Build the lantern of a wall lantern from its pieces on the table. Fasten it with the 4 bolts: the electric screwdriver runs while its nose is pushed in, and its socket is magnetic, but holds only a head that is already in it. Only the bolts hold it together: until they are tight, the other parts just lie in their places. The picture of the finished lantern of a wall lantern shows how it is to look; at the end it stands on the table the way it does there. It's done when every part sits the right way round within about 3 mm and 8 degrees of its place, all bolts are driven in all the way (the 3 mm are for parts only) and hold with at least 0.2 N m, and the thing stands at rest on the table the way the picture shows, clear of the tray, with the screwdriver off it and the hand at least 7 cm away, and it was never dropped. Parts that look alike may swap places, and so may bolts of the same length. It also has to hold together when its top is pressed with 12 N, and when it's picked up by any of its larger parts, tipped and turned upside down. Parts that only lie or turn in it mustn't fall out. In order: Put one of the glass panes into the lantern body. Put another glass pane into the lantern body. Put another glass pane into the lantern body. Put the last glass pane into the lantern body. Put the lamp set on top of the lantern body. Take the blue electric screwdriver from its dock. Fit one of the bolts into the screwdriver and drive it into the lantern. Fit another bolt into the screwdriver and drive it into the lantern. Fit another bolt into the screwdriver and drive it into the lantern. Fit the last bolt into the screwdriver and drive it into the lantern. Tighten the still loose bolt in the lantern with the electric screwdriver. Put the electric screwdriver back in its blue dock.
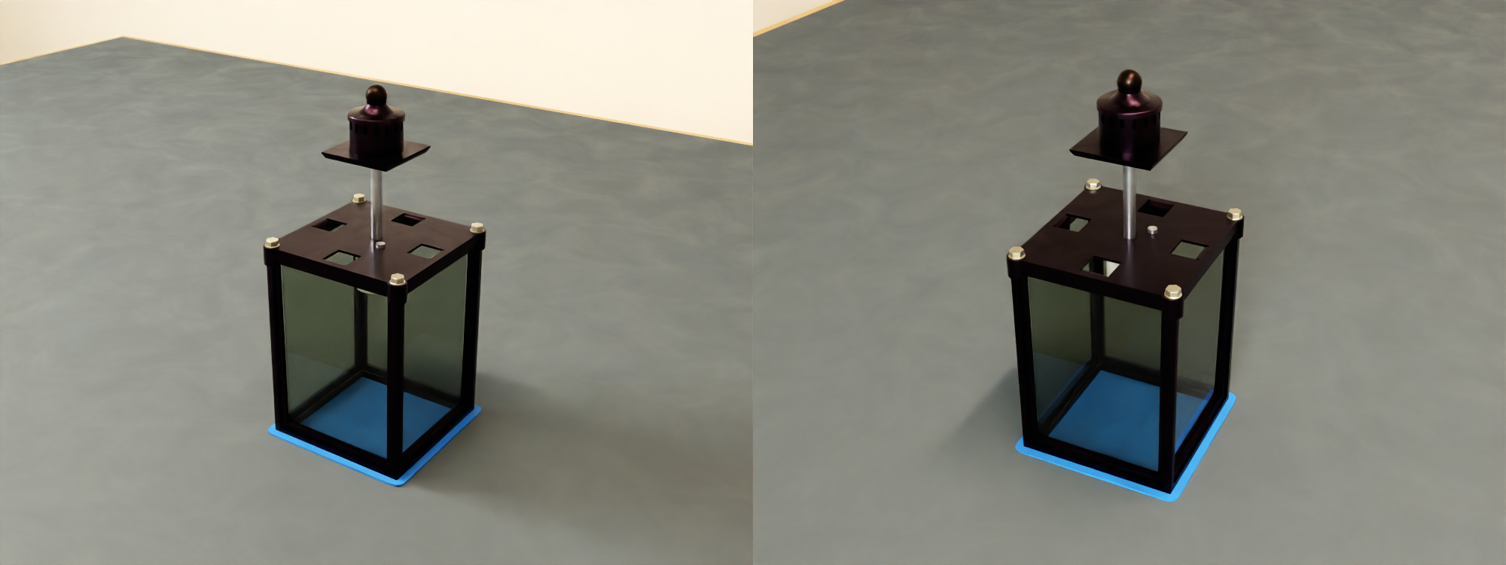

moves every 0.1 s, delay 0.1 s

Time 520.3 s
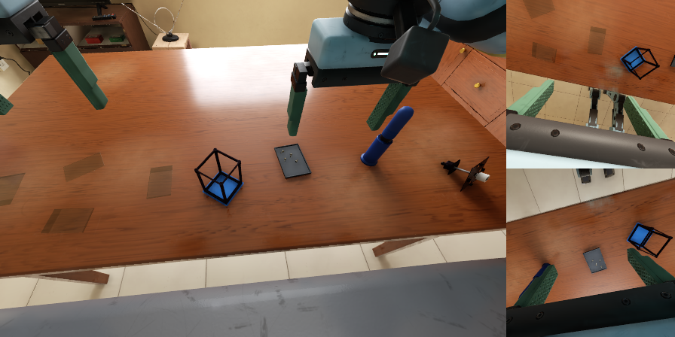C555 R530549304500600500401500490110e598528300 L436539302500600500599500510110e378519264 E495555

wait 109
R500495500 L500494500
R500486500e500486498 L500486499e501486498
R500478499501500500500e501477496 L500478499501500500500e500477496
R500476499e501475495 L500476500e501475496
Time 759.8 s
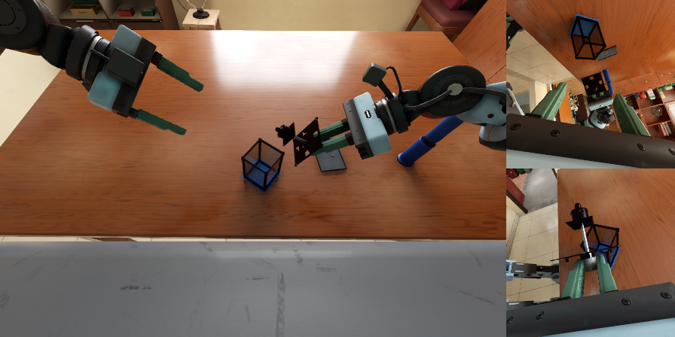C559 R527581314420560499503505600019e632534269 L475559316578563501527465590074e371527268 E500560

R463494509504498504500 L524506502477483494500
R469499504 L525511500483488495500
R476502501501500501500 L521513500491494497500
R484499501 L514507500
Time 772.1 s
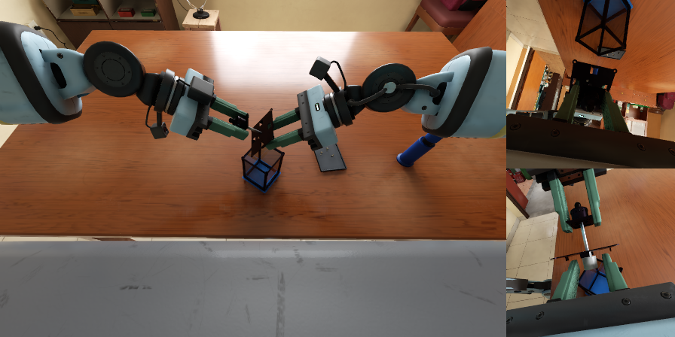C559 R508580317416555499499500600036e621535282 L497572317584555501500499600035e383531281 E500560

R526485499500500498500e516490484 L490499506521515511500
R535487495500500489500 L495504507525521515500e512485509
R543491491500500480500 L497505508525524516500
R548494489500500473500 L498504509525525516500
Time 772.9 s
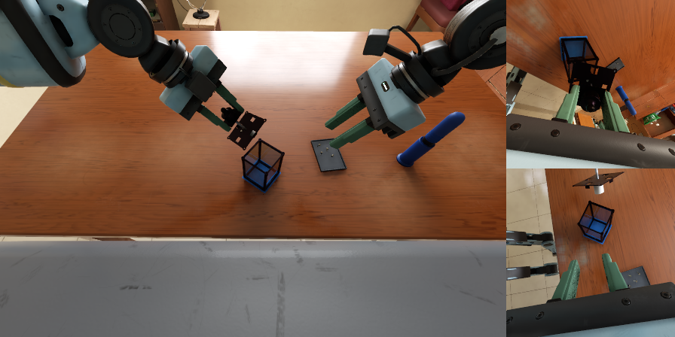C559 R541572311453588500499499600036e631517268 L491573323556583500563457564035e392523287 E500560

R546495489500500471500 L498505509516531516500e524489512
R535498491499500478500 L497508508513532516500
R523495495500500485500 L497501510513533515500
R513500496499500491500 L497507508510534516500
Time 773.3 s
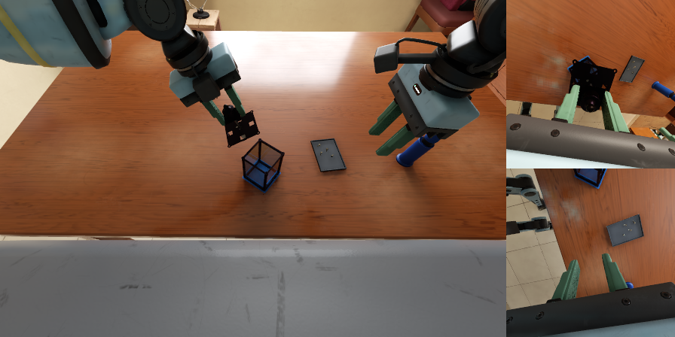C559 R558571307489599500499499600036e630510266 L490576327538593500590463523035e402519292 E500560

L497505509508534516500e528491509
L497504508506533515500
L497502507504531514500
L497503505502525511500
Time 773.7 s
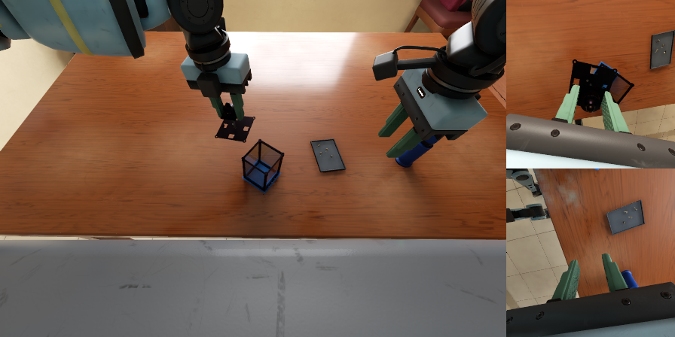C559 R563572306499600500499500600036e629509267 L488579332512599500593488465035e413518297 E500560

L499502504501517508500
L499501502501509504500
hold
L500499500500500500500
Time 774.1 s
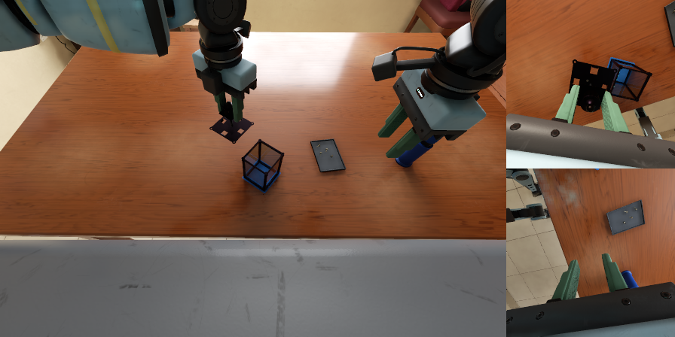C559 R563572306499600500499500600036e629509267 L487580333500600500580500441035e419517298 E500560

hold
hold
L500500500
hold
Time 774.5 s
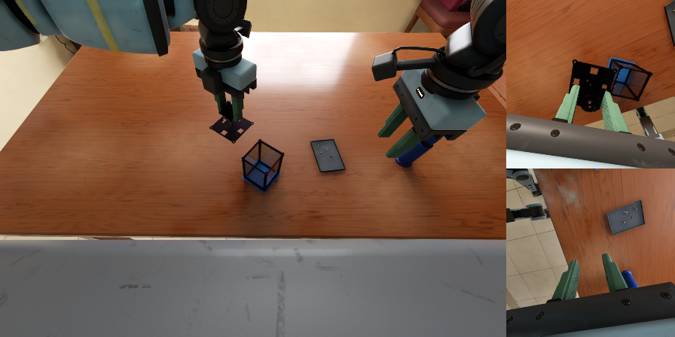C559 R563572306499600500499500600036e629509267 L487580333500600500580500441035e419517299 E500560

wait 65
L503500498
L509501492
L517502486
L524503482
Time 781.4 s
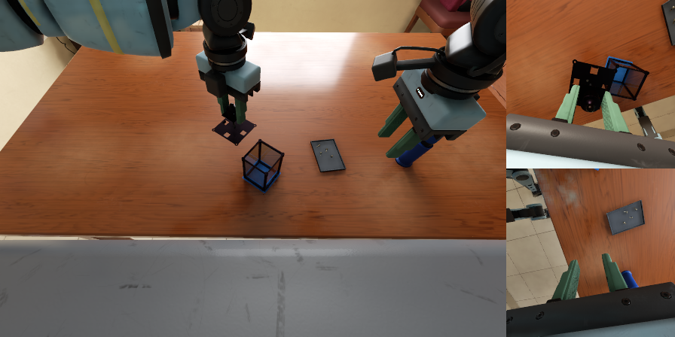C559 R563572306499600500499500600036e629509267 L490580331500600500580500441035e420517299 E500560

L528504479
L530505479
L527504481e522497502
L521502485500501500500
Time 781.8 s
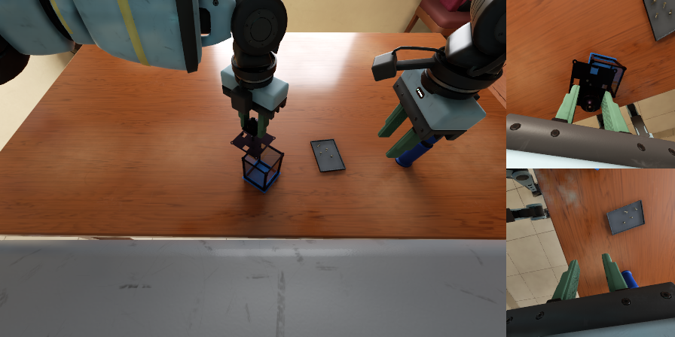C559 R563572306499600500499500600036e629509267 L502582323499600500580500441035e428518300 E500560

L514501490
L506502494500500500500
hold
L500499500
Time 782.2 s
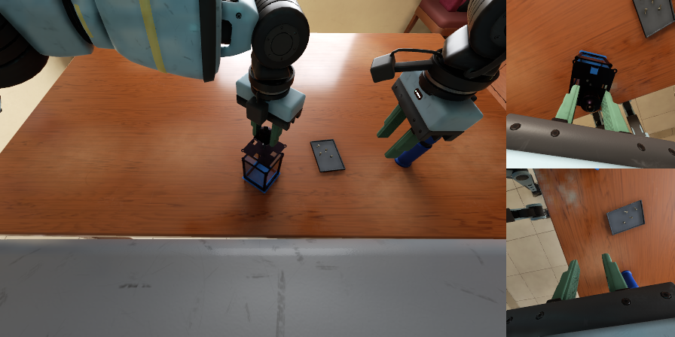C559 R563572307499600500499500600036e629509267 L507583319499600500580501440035e433517301 E500560

L500499501
hold
hold
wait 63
L500502501501500500500
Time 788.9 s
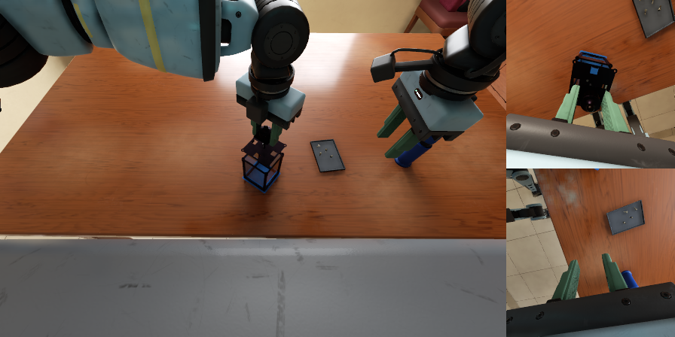C559 R563572307499600500499500600036e629509267 L507583319499600500580501440035e433517301 E500560

L500504502503500501500
L500505501504500501500
L500505500503500500500
L499505499503500500500
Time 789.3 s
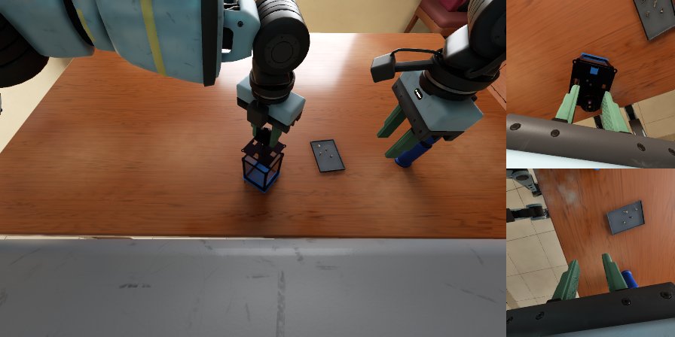C559 R563572307499600500499500600036e629509267 L507585320498600504580504440035e434517301 E500560

L499505499503500500500
L500505499503500500500
L500505499502500501500
L500505500
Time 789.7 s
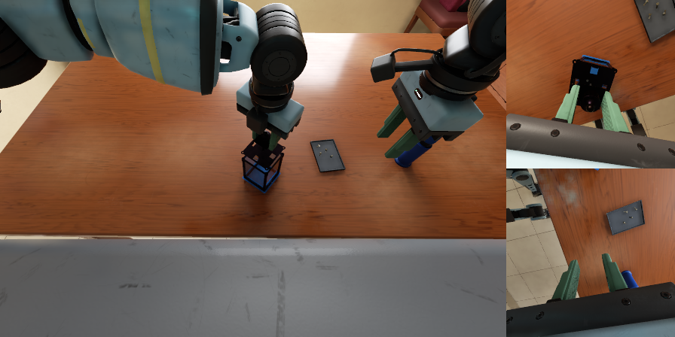C559 R563572307499600500499500600036e629509267 L507587319498600508580506441035e433518301 E500560

L501505500
L501505500
L500504500
L500503500
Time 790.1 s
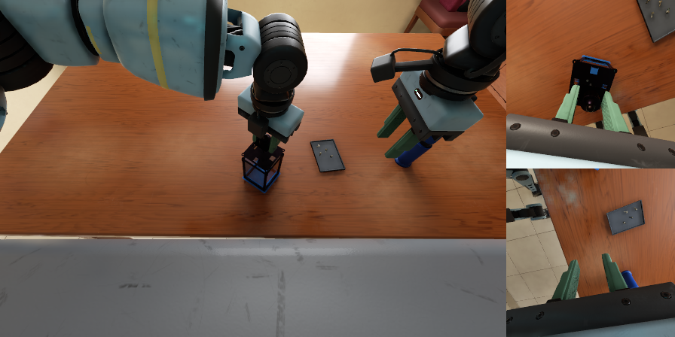C559 R563572307499600500499500600036e629509267 L507589319497600509580507441035e434519301 E500560

L500502500
L500502500
L500502500
L500502500
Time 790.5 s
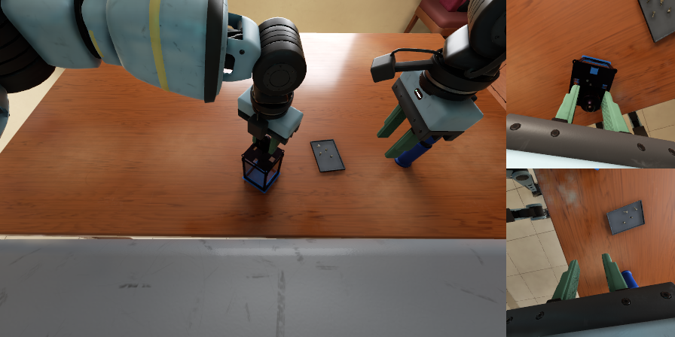C559 R563572307499600500499500600036e629509267 L507590319497600509580507441035e434519301 E500560

hold
L500501500
L500502500
L500502500
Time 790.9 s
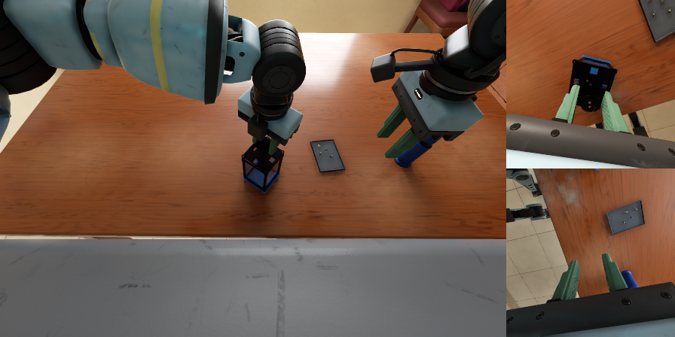C559 R563572307499600500499500600036e629509267 L507591319497600509580507441035e434520301 E500560

L500500500
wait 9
L500500499
L500499499501500500500
L501499498
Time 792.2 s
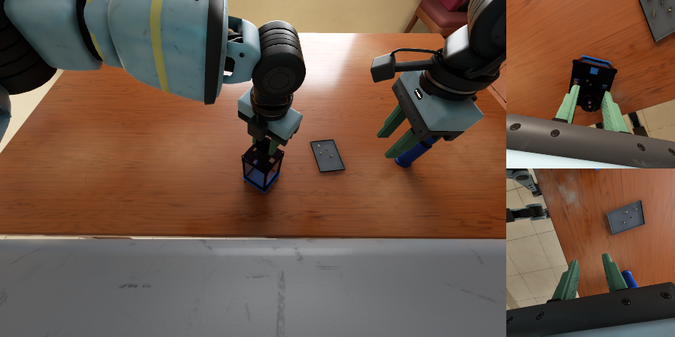C559 R563572307499600500499500600036e629509267 L507591319497600509580507441035e434520301 E500560

L501500498
L500500498499500499500
L500501500498500499500
L500501501498500500500
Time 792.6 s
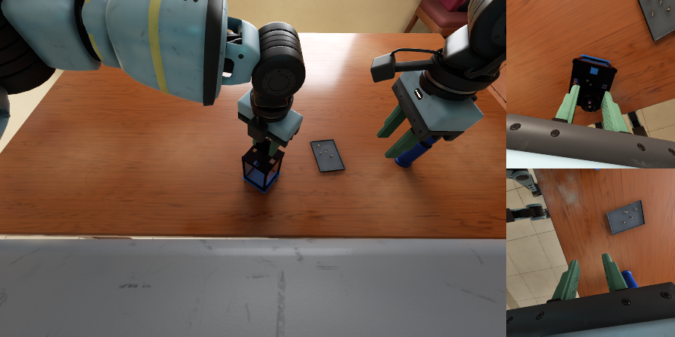C559 R563572307499600500499500600036e629509267 L507591318498600509580507441035e434520301 E500560

L500501501498500500500
L500501500498500500500
L499501501498500500500
L499501501497500499500
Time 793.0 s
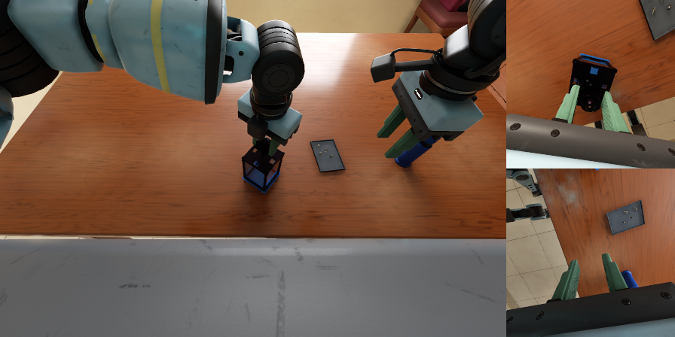C559 R563572307499600500499500600036e629509267 L507592319498600506580505440035e434521301 E500560

L500501502
L500501502498500500500
L500501501498500500500
L500501501498500500500
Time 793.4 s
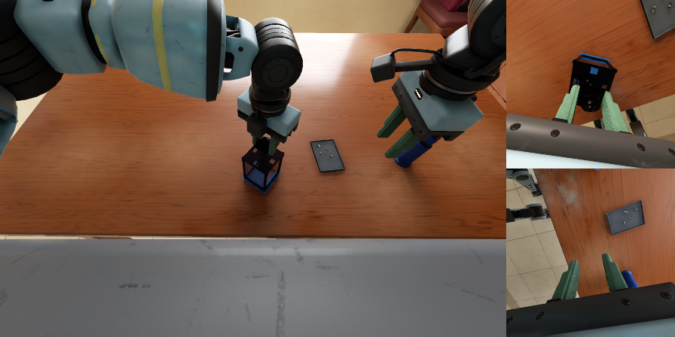C559 R563572307499600500499500600036e629509267 L507592319499600502580502440035e434522302 E500560

L500501501
L500502500
hold
L500502500
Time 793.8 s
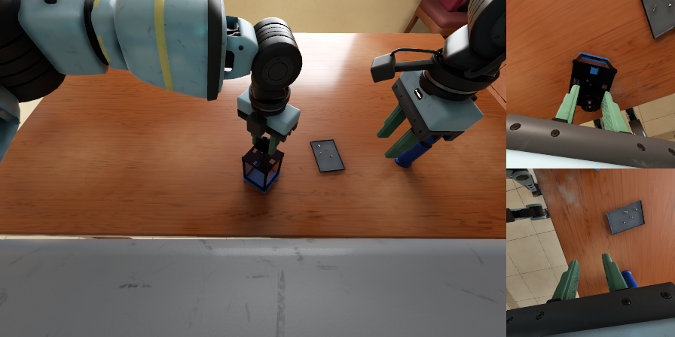C559 R563572307499600500499500600036e629509267 L507592320499600501580501440035e434523302 E500560

hold
L500503500
hold
L500500500
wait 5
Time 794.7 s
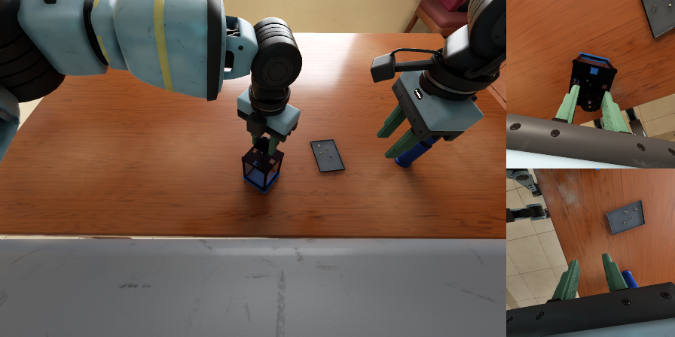C559 R563572307499600500499500600036e629509267 L507592320499600501580501440035e434523302 E500560

hold
hold
hold
L500500500500500500517
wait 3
L500500500500500500504
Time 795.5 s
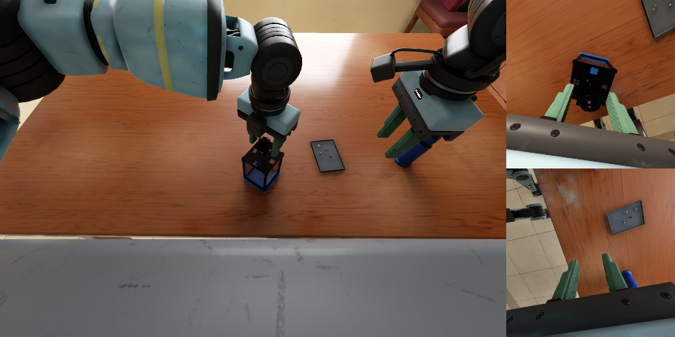C559 R563572307499600500499500600036e629509267 L507592320499600501580501440052e434523302 E500560

L500494500
L500486500500500500507
L500478500
L500472500500500500503
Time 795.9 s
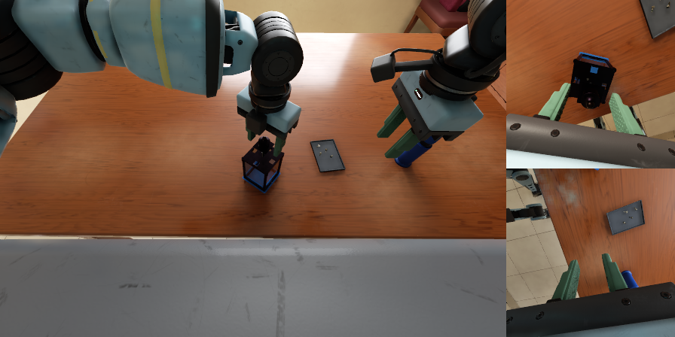C559 R563572307499600500499500600036e629509267 L507589320499600501580501440063e433522302 E500560

L499473500
L499478500
L500487500
hold
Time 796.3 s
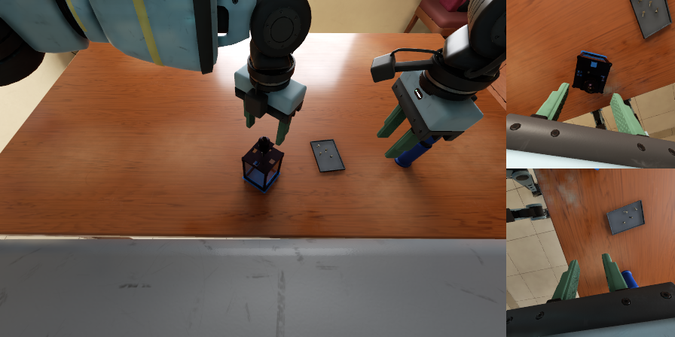C559 R563572307499600500499500600036e629509267 L507579320499600501580501440066e433517301 E500560

hold
hold
hold
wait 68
L495499499
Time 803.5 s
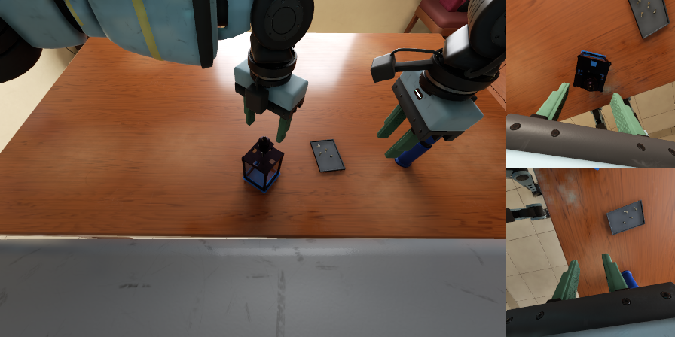C559 R563572307499600500499500600036e629509267 L507577320499600501580501440066e433516300 E500560

L487498497e487495498
L477497495
L466497493
L457499492
